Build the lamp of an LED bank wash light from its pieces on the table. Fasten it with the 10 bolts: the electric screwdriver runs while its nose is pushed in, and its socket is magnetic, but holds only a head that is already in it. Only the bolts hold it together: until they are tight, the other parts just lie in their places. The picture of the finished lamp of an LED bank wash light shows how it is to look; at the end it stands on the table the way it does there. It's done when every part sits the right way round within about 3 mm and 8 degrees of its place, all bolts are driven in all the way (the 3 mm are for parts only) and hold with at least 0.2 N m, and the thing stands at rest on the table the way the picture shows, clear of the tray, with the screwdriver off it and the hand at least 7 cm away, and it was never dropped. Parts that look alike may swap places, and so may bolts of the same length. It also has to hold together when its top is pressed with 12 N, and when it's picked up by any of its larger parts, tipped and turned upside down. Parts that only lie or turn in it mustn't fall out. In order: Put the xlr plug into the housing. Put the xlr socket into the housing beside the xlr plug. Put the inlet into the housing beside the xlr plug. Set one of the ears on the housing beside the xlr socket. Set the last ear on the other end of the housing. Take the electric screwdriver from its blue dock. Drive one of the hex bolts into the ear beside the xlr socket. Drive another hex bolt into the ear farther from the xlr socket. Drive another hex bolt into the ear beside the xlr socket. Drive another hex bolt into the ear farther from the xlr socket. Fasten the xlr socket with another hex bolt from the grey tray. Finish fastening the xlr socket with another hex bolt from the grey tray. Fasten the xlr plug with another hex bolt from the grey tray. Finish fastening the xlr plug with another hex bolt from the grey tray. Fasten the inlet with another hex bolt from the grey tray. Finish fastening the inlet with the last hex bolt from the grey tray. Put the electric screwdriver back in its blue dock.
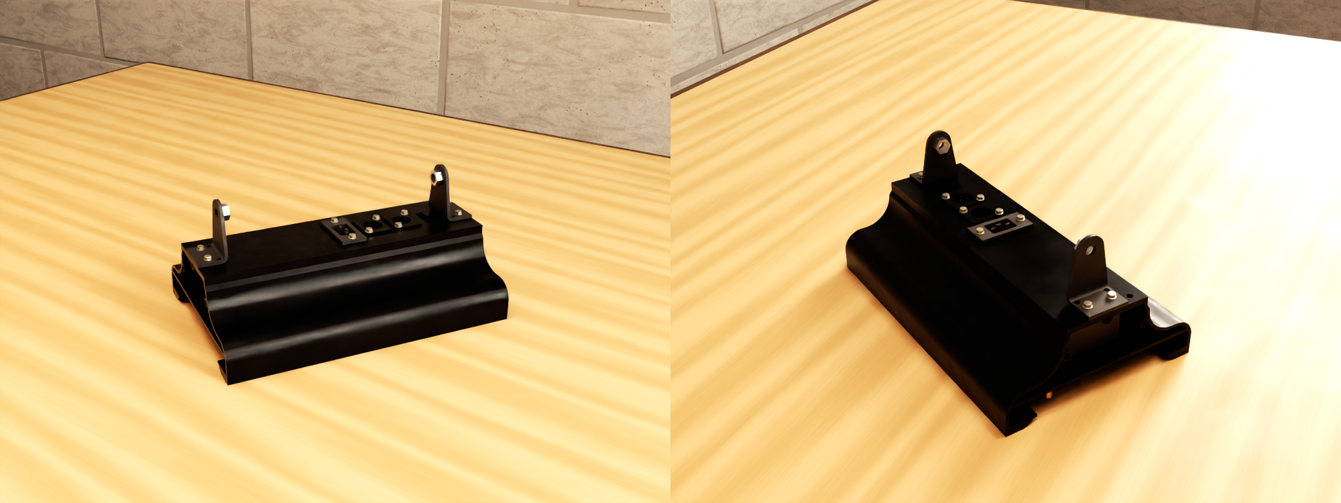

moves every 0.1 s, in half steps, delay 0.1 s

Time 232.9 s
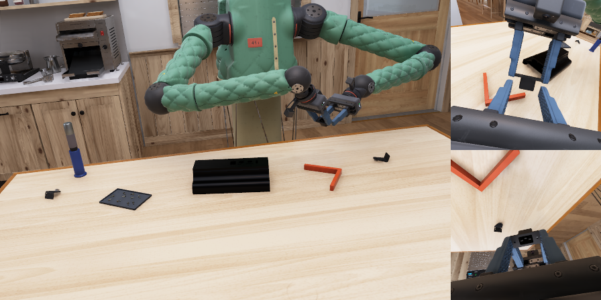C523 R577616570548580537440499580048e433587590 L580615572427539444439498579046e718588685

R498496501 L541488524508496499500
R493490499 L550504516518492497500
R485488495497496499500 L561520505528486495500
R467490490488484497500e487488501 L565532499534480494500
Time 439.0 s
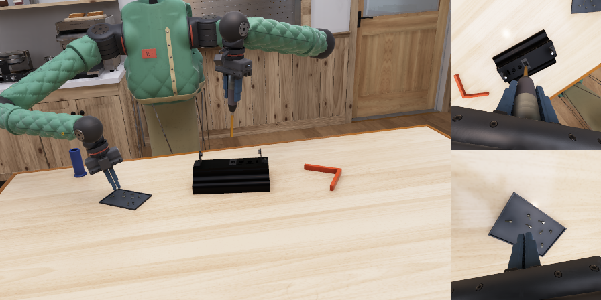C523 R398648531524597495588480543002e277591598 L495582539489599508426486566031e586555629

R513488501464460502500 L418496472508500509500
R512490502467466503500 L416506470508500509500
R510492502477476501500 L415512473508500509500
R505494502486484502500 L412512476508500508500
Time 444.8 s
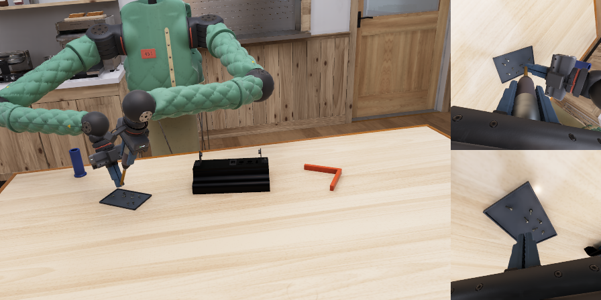C523 R401646530527593475569499572002e273589600 L413616515460585535445447565031e523581589

L504498505
R501494502 L502498506
L500496506502496499500
L499496503507490495500
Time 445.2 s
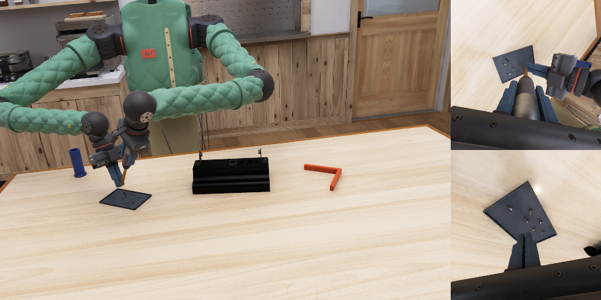C523 R401646530528593475569499572002e273589600 L414616516460584536446447565031e523582589

L498496501505494496500
L500498500498504501500
L503500501493514505500
R503496503 L506498504491518508500
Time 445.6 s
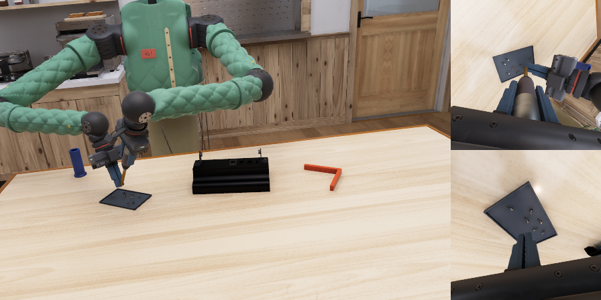C523 R400646530527593475569499572002e273589600 L413616515460584536445447564031e522581588

hold
L502496506501494497500
L500496504508484492500
L499496503509482490500
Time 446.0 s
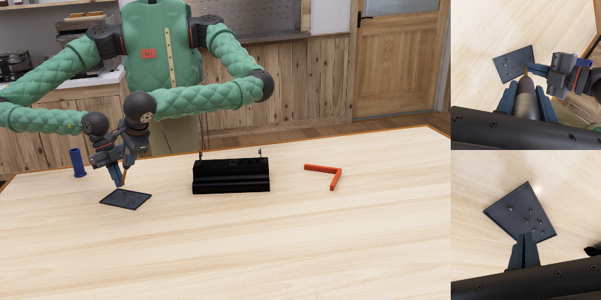C523 R401646531527593475569499572002e273589600 L414616516460584536447447566031e523582589

L499496503508486492500
hold
hold
hold
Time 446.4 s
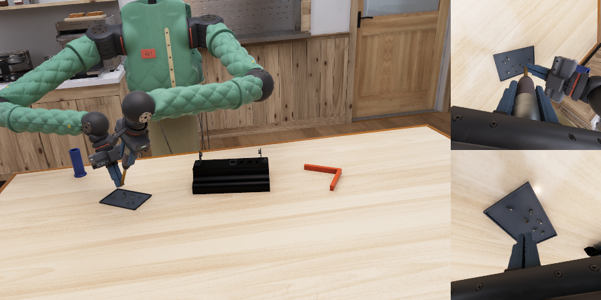C523 R401646531527593475569499572002e273589600 L413616515461585536439447559031e523581589

hold
Le489490494
hold
hold
hold
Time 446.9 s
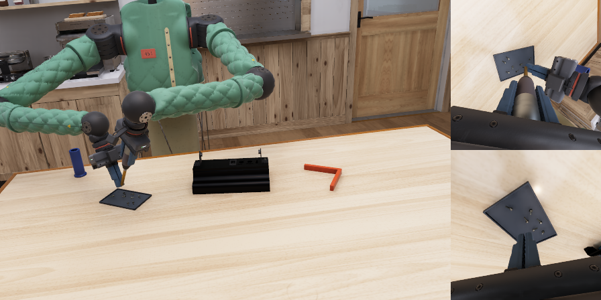C523 R401646531527593475569499572002e273589600 L413616515461585536439447559031e523579588

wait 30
R501496502500500500514
R501496502500500500508
hold
hold
L503496501
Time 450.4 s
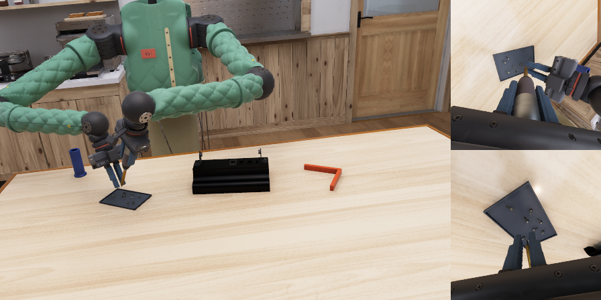C523 R401646530527593475569499572009e273589600 L413616516461585536439447559031e523579588

hold
R503498503 L503494501
L506486500
L512476497
L522464500497498497500
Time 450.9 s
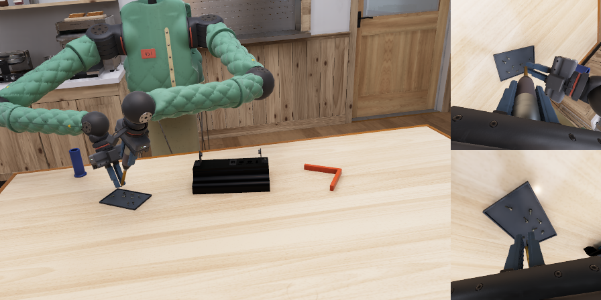C523 R401646530527593475569499572009e274589600 L414616515461585536440447559031e523579588

L531454506493498494500
R502498504502498504500 L546446522492500491500
R505498507507496510500 L556442535487500486500
R508500508512494519500 L561444542485500485500
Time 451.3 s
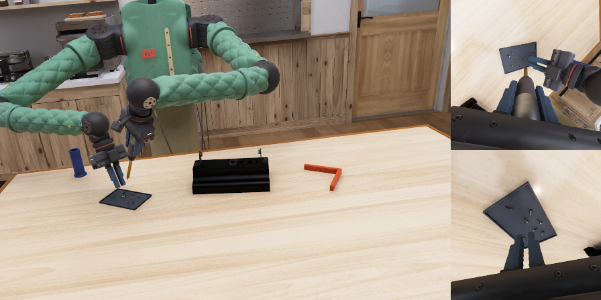C523 R401647531527593476569499573009e274589600 L421607517465588532437452561031e530573589

R508500509515492526500 L565446546484498483500
R509500511518490527500 L566456548487498484500
R508502514521490528500 L569458551486500482500
R505500513521490528500 L569462555486500482500
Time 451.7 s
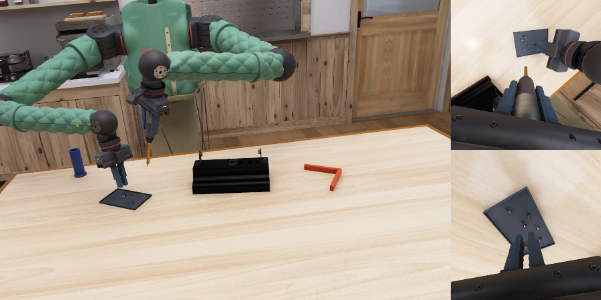C523 R402647532512599488564502577009e282587592 L434597526476595520431468565031e545565595

R507498510521490528500 L568464558487498484500
R507500510522490527500 L572470558484498483500
R507502512522490526500 L571480555484500483500
R507506510518492523500e558490467 L568490552487500484500
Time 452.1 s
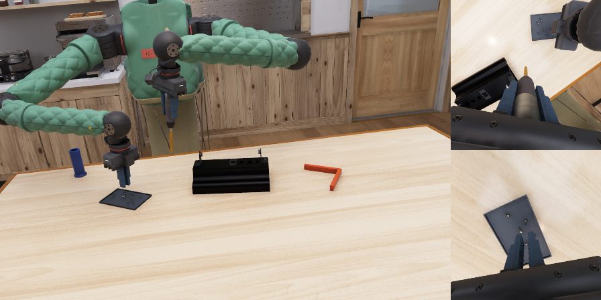C523 R403648535491600504557502582009e294584584 L450590538489599508427486567031e560557604

R505508507513494516500e548478471 L558504545490498487500
R502508504506496508500e530478479 L537520530492498492500
R500510504e519488488 L518530516
L506538508499500498500
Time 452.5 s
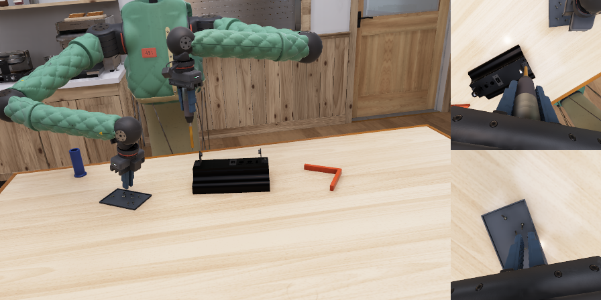C523 R404650536478597514553500585009e302580578 L462592547498600499426499567031e570555612

R498498501 L499534503
L497528503
L498512501
L499502503
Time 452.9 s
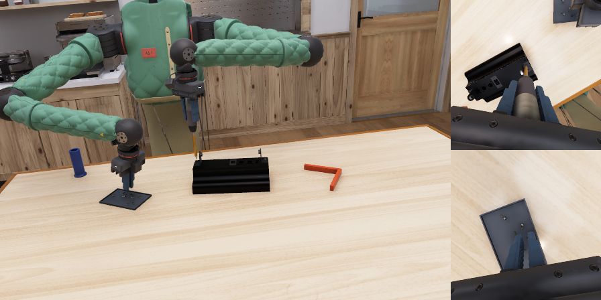C523 R404651536478597514553500585009e302579578 L463600547499600499426500567031e571559614

L499498503
hold
hold
hold
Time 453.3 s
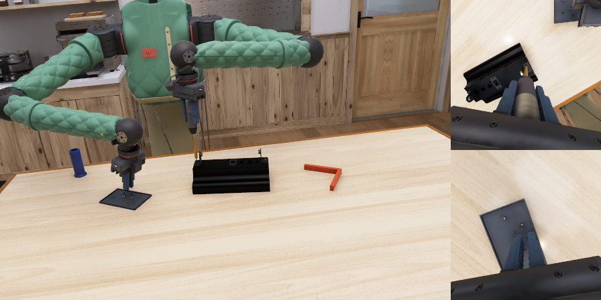C523 R404651536478597513553500585009e302579578 L463601547499600499426500567031e571560614

hold
L499494503
hold
hold
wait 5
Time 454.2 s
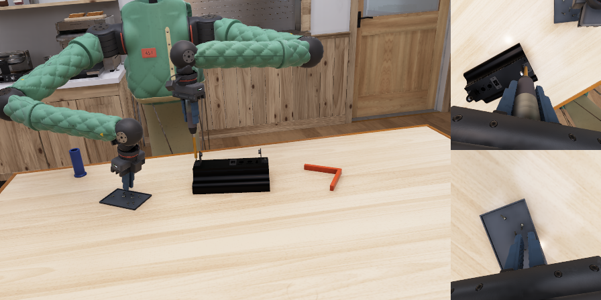C523 R404651536478597513553500585009e302579578 L463601547499600499426500567031e571559614

hold
hold
hold
hold
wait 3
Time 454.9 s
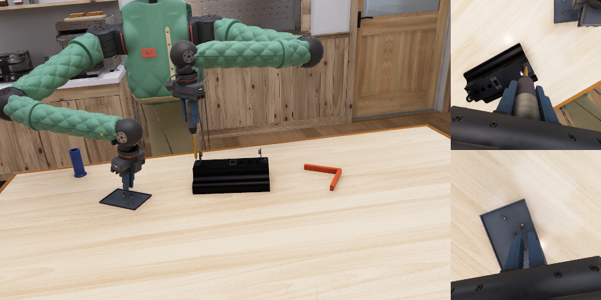C523 R404651536478597513553500585009e302579578 L463601547499600499426500567031e571559614

hold
hold
hold
hold
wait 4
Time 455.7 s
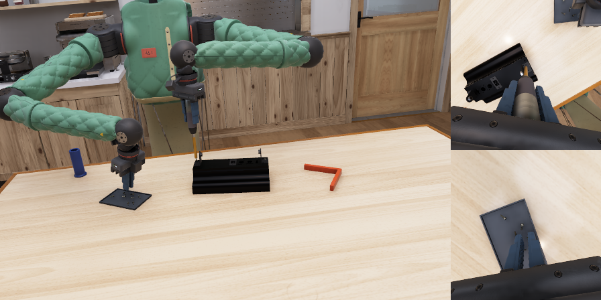C523 R404651536478597513553500585009e302579578 L463601547499600499426500567031e571559614

hold
hold
hold
hold
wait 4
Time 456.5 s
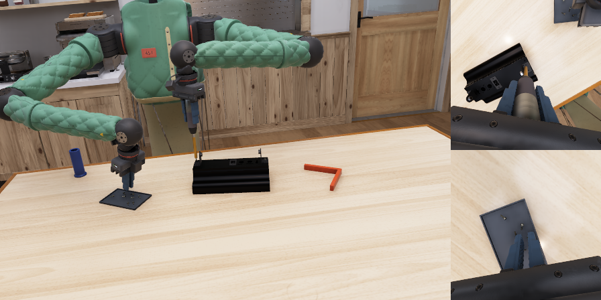C523 R404651536478597513553500585009e302579578 L463601547499600499426500567031e571559614

hold
hold
hold
hold
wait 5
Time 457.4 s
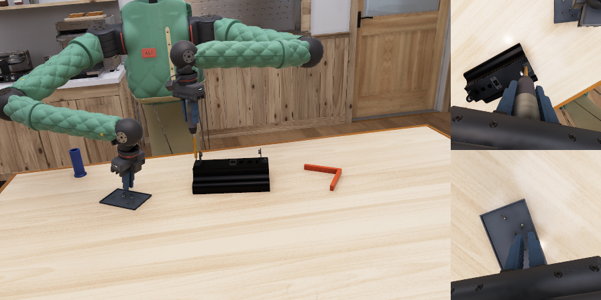C523 R404651536478597513553500585009e302579578 L463601547499600499426500567031e571559614

hold
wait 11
L498498501
L498506501
L498510501
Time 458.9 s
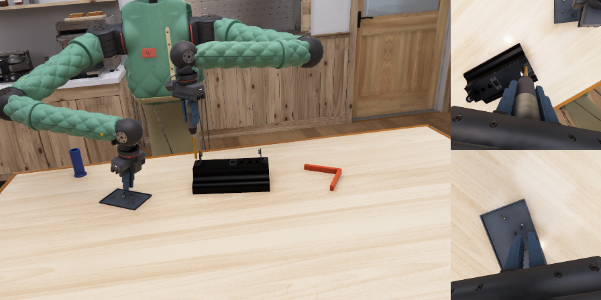C523 R404651536478597513553500585009e302579578 L463602547499600499426500567031e571560614

L498510501
L498508501
L499506503
L499502503
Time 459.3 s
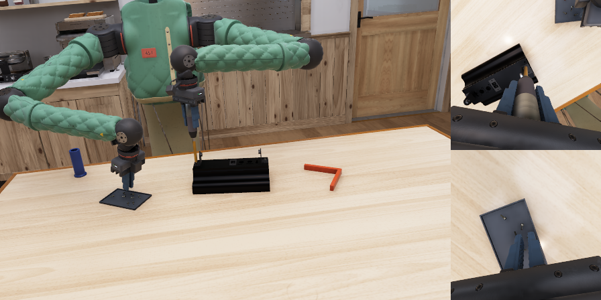C523 R404651536478597513553500585009e302579578 L463605547499600499426500567031e571561614

L498500501
L498500501
L502500504
hold
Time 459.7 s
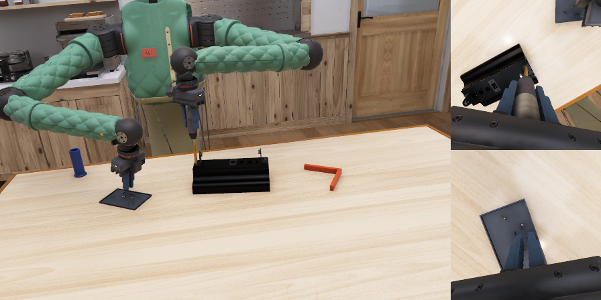C523 R404651536478597513553500585009e302579578 L463606547499600499426500567031e571562614

L498498505
L496498506
L494498502
L497498499
